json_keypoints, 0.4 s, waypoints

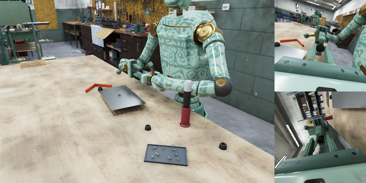R 382 -11 900, 0 100 0, 0 0 -100, 42. L 382 6 899, 0 -100 -1, -100 0 0, 27. Base. Camera 959 1029 1251, -44 -82 -37, -88 48 -2
{"right": {"points": [382.6, -131.2, 900.0, 382.5, -11.2, 930.8, 382.5, -11.3, 868.7]}, "left": {"points": [382.3, 125.8, 899.8, 358.8, 5.8, 899.1, 405.6, 5.8, 899.0]}, "base": [0.0, 0.0, 0.000]}

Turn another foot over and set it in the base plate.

{"right": {"points": [382.4, -130.4, 900.4, 382.3, -10.3, 920.6, 382.3, -10.4, 879.5]}, "left": {"points": [382.2, 125.9, 899.9, 361.6, 5.9, 899.3, 402.7, 5.9, 899.2]}}
